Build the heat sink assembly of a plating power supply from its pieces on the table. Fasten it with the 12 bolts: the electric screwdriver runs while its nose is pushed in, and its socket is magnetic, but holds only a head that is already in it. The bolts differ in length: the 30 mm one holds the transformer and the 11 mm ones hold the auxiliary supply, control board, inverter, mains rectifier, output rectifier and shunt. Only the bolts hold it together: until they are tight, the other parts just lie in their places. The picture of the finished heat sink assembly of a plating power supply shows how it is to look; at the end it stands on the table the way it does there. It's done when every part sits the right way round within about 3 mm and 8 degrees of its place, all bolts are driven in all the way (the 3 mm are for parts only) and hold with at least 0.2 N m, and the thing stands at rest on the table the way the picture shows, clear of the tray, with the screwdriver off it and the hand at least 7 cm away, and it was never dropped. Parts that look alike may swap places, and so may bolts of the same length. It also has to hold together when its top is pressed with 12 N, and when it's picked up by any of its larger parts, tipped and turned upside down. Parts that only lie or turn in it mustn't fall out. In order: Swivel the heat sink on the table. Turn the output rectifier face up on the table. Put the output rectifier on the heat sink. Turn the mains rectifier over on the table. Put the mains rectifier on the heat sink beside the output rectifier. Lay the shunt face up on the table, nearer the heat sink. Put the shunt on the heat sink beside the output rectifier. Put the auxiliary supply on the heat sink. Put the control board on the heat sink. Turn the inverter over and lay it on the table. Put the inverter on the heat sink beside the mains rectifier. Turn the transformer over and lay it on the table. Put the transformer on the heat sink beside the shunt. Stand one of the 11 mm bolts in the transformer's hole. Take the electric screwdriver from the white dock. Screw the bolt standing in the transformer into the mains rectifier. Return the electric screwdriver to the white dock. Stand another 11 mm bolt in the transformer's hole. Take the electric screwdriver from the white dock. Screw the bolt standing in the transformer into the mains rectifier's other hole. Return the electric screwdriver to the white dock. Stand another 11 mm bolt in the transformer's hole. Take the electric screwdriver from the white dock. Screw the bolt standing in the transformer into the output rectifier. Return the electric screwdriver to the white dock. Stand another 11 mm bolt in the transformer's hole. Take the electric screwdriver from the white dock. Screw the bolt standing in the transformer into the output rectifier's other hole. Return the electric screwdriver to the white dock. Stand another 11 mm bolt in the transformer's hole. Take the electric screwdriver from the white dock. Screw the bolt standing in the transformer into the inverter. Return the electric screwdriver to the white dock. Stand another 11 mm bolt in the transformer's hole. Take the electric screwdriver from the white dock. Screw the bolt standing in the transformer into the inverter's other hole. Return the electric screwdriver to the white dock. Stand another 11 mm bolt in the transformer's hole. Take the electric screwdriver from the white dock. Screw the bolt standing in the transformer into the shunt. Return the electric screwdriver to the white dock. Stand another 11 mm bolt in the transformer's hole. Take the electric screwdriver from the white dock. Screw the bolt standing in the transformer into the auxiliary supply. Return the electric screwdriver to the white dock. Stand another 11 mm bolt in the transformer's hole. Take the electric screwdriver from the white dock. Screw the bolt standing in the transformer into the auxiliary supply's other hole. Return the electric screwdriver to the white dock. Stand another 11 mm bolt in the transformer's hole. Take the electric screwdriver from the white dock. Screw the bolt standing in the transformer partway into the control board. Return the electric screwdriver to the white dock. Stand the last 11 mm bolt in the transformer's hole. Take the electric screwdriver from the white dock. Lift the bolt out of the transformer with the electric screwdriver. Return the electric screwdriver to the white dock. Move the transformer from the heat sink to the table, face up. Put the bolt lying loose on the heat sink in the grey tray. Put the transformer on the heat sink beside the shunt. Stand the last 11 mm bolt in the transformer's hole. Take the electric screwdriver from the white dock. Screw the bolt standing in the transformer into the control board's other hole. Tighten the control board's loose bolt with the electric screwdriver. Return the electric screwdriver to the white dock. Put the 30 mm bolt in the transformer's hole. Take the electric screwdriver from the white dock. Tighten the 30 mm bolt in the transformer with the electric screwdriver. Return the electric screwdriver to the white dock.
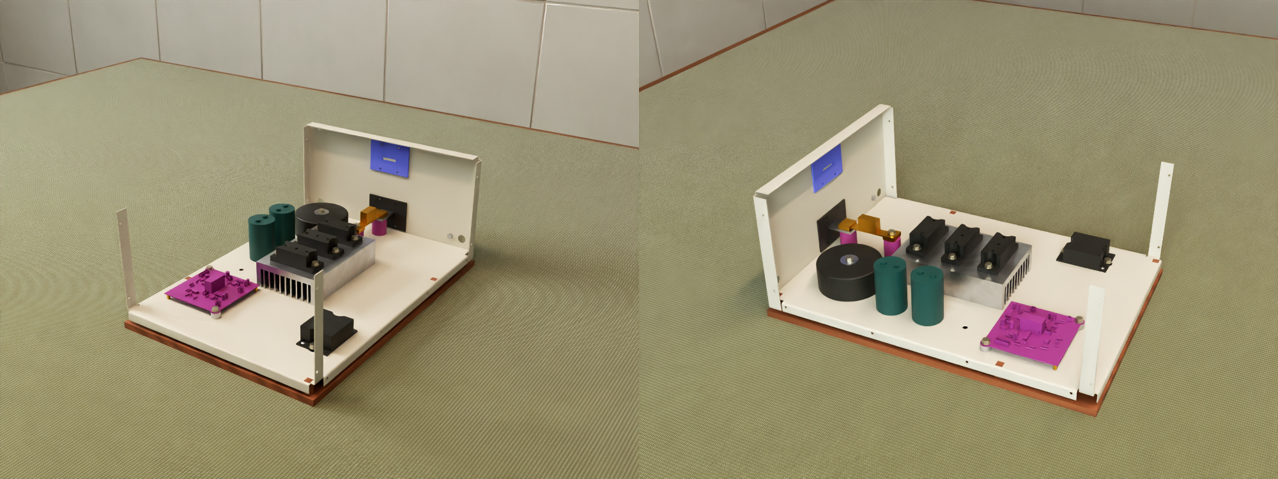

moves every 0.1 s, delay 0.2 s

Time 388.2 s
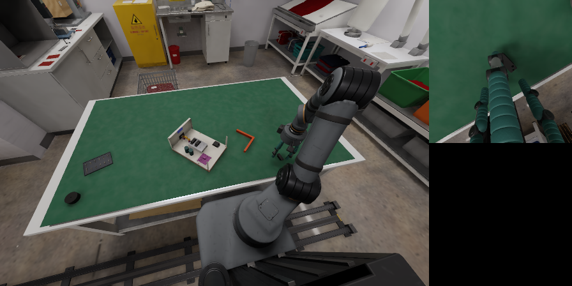C553 R596672363500600500595500533071e583550332

R500516500
R500514500
R500510500
R500506500
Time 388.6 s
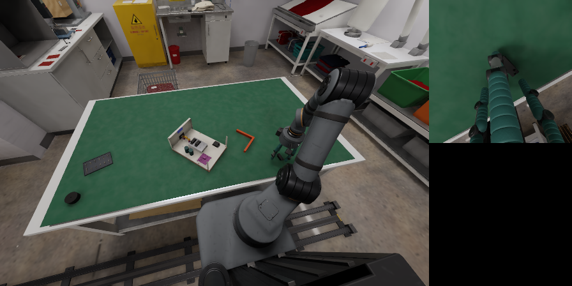C553 R596677363500600499595500533071e584553336

R500503500500500501477
R500502500
hold
hold
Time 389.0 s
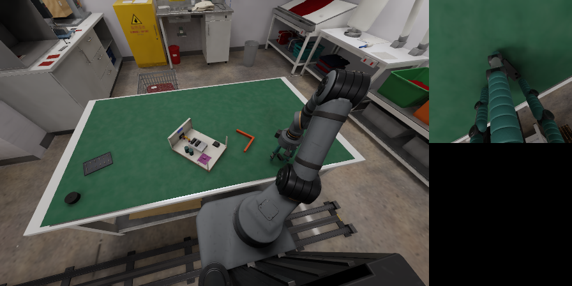C553 R596681363500600499595501533070e585554338

hold
hold
hold
hold
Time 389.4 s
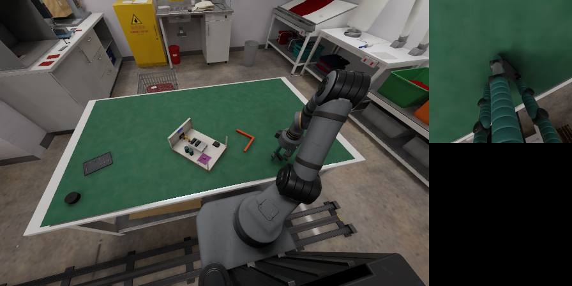C553 R596681363499600499595501533056e586555338

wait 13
R500499500
R500495500
R499489500
R496483500
R491476501
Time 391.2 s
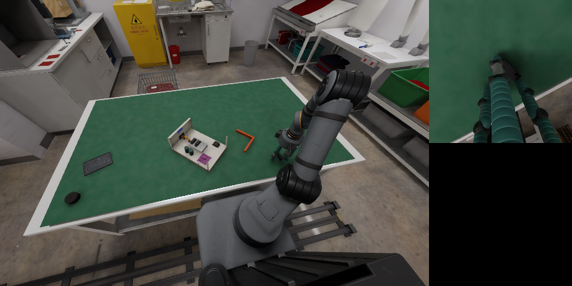C553 R596680363499600500595501533055e585554337

R483470501e483485478
R474469501
R467470502500500500500
R460476503
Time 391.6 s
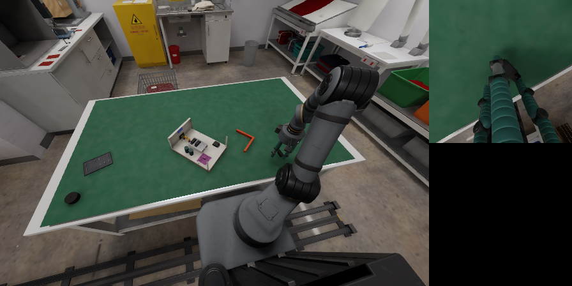C553 R591670363499600500595501533055e580548330

R456485502
R453492502
R450497503
R449499503
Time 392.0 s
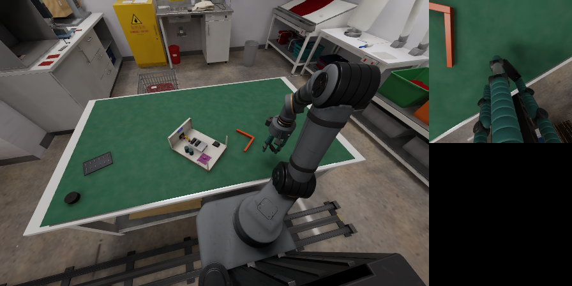C553 R575659364500600500595500533055e569543323

R449499503
R449499503
R449500504
R450501504
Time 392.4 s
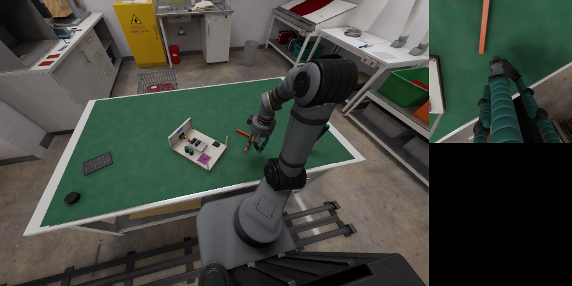C553 R553658365500600500595500533055e557542324

R449501504
R449501503
R449500503
R452500503
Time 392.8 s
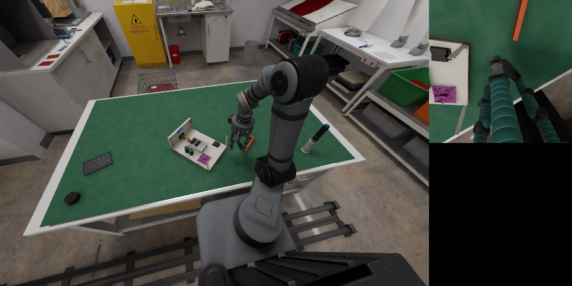C553 R531658367500600500595500533055e545542328

R458500503
R468500502
R479499501
R490500501
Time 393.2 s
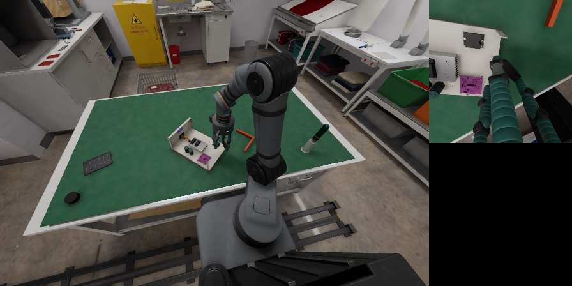C553 R510658368501600499595500533055e532543332

R497500500
hold
R500500500
hold
